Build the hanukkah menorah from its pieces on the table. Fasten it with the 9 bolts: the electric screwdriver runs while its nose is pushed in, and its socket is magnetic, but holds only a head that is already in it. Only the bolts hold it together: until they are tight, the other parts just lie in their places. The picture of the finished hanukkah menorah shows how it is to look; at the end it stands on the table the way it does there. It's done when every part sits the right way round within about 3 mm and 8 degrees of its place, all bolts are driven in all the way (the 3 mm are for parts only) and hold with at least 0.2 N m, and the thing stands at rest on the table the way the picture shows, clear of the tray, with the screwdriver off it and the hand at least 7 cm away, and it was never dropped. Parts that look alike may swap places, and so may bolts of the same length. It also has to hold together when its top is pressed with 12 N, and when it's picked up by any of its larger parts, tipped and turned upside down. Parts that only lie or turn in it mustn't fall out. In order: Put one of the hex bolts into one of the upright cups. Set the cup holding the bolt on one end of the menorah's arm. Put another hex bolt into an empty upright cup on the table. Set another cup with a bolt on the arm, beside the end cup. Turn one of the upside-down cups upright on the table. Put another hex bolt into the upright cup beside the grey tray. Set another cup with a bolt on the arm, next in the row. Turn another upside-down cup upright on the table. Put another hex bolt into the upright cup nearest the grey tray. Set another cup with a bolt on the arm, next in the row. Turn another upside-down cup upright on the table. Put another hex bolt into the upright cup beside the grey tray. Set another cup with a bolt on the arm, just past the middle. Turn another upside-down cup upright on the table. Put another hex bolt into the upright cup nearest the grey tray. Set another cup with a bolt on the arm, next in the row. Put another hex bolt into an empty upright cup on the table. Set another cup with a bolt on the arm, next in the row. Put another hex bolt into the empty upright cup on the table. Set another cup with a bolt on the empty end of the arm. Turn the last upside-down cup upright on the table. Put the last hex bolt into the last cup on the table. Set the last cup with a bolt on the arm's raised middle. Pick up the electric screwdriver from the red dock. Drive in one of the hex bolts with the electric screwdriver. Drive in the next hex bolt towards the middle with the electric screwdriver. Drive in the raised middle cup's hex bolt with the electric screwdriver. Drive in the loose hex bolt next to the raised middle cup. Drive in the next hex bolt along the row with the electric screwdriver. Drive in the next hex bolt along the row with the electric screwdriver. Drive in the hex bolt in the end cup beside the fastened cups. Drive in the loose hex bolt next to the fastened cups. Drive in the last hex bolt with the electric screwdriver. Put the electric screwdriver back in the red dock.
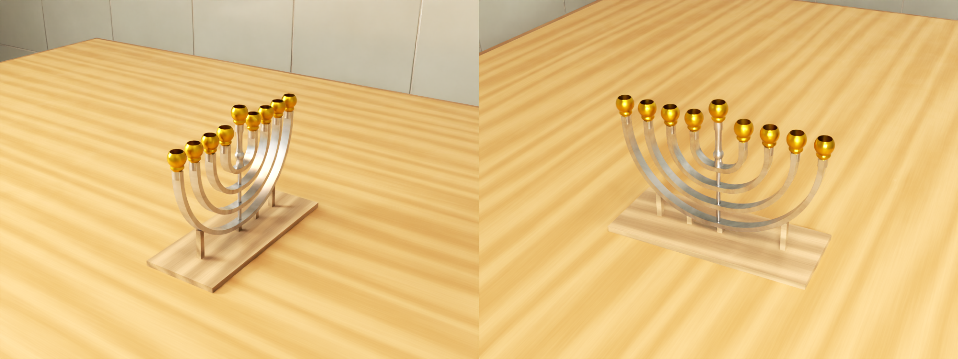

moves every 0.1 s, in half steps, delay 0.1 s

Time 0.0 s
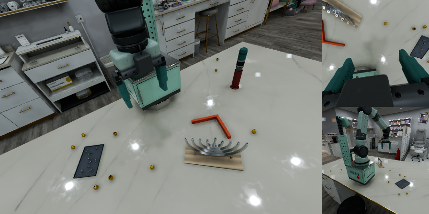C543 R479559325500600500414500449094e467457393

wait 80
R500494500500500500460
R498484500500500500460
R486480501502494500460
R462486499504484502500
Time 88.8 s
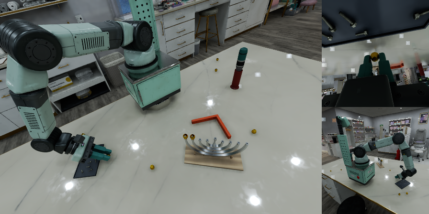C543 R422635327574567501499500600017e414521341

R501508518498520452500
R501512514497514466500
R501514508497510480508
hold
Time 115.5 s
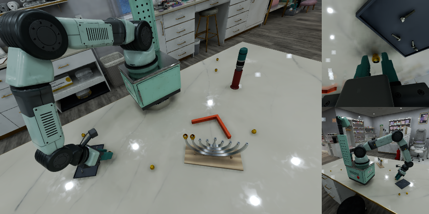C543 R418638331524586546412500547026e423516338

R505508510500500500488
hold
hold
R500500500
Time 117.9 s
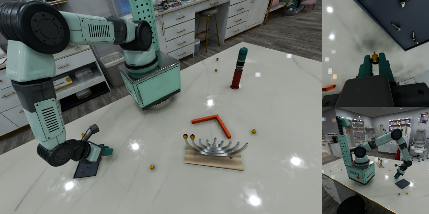C543 R420634333524586545411500546017e426512338

R555456494481472509500
R575458494473462510500
R585464496471456508500
R593464495471452506500
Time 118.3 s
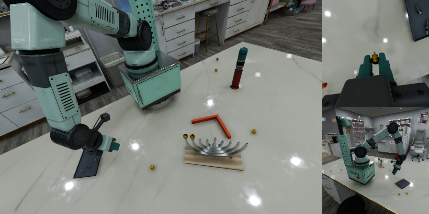C543 R432626332509593535403500525017e437498341

R595460493476450502500
R597460493482448499500
R597460493488448499500
R597460493494448500500
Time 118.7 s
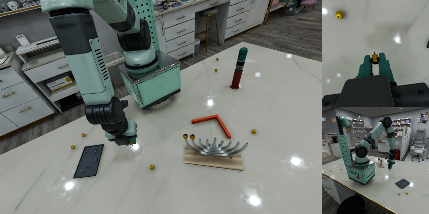C543 R452618331498598521401500488017e454485347

R597456491498446500500
R599456487500446500500
R601458486502448500500
R597462485502448500500
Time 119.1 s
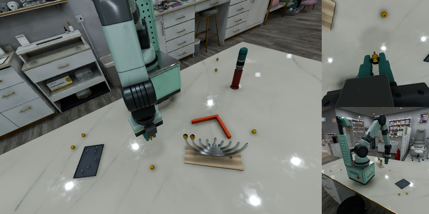C543 R473608329490598516413500451017e469478354

R597464485504448500500
R597464485508448507500
R598464483511450513500
R595466485513452519500
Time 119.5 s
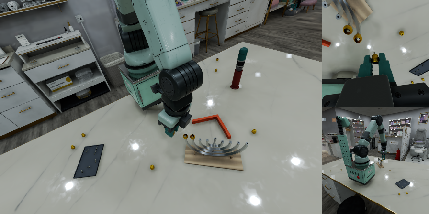C543 R494600325481597515438500422017e479477357

R593466487514452525500
R589476489514454529500
R581494490512460529500
R557524494506472523500
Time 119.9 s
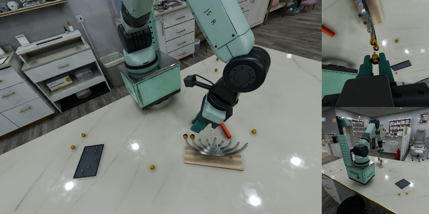C543 R513594322458590514468500405017e495483356

R530546496503484512500
R510544499502492506500
R506530500
R502516500
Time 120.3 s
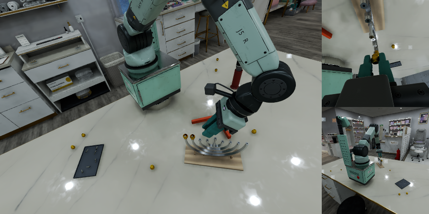C543 R520602322449585511479500402017e506493353

hold
hold
hold
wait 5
R494500500
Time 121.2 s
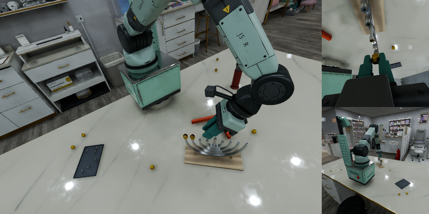C543 R520603322449585511479500402017e507495352

R488502501
R480506503498500500500
R473510506
R478514504
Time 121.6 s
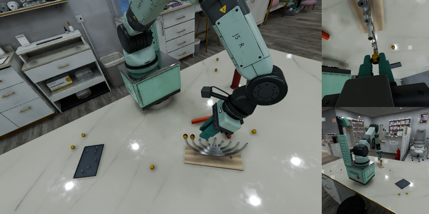C543 R517604322449585510479499402017e506494352

R488518503500502500500
R496520502
R500518500
R502512500
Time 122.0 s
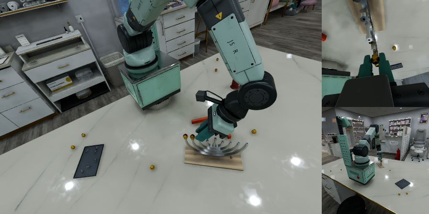C543 R514608323449585511478499402017e505494352

R502506500
R502504498
R498502498
hold
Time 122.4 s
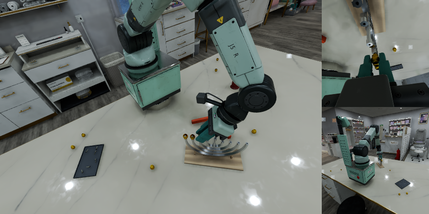C543 R515609322449585511478499402017e506496351

R496500502
hold
R502500504
R504500502
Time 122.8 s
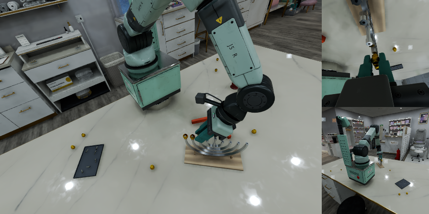C543 R514609323449585511478499402017e506496351

R504502498
hold
R498500496
R498500498
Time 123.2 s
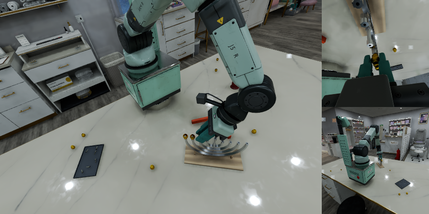C543 R515610323449585511478499402017e506496351

R498502500
R500504502
R500502502
R500500502500500500514
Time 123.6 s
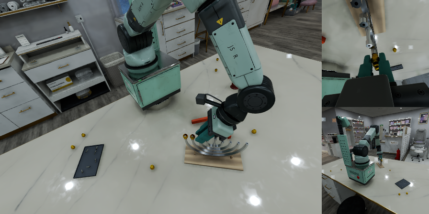C543 R514610323449585511478499402017e506496351

hold
hold
hold
hold
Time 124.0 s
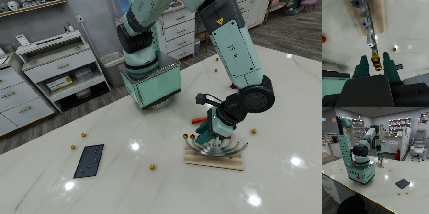C543 R514610323449585511478499402031e506496351

hold
hold
hold
hold
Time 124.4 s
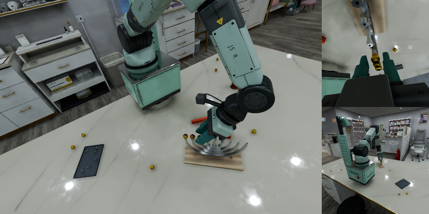C543 R514610323449585511478499402031e506496351

Re523498518
hold
hold
hold
